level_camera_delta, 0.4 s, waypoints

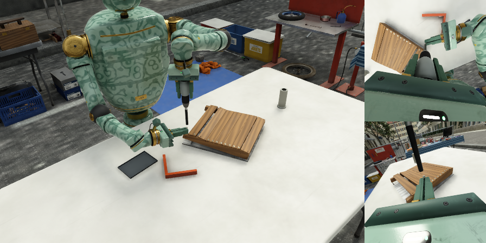R -34 752 1018, 91 12 40, 40 0 -91, 2. L -23 582 1023, 0 100 1, -99 0 11, 36. Base. Camera 893, -3 57 82, 100 6 0

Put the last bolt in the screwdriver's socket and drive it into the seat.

R500500500500500500498 L499505496499500500490 B500500500
